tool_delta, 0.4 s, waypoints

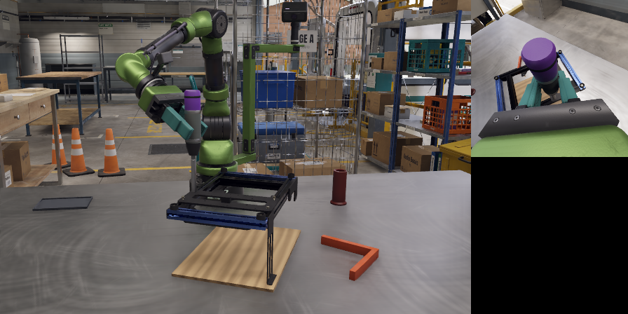R -87 154 919, 68 56 -47, -56 -2 -83, 36. Camera 431, 0 22 97, 100 0 0

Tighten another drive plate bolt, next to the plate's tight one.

R495500504500499500491
